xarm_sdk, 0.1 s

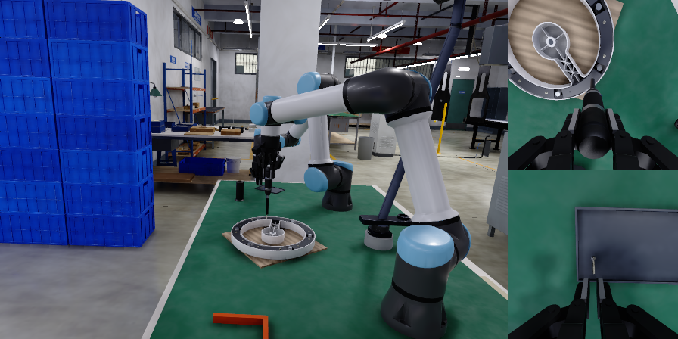R 452 -668 50, 1 1 -100, -83 56 0, 8. L 417 -128 234, 0 0 -100, 77 -64 0, 29. Camera 462 1150 542, 1 -97 -23, -100 -2 3
right.set_servo_cartesian([451.5, -667.8, 49.5, -179.9, 0.5, -124.1])
right.set_gripper_position(80)
left.set_servo_cartesian([417.3, -128.2, 233.8, 179.8, 0.1, 50.4])
left.set_gripper_position(290)

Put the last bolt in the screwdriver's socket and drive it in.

right.set_servo_cartesian([449.8, -670.0, 46.5, -179.9, 0.5, -123.1])
right.set_gripper_position(90)
left.set_servo_cartesian([417.3, -128.2, 231.8, 179.8, 0.1, 50.4])
left.set_gripper_position(1)
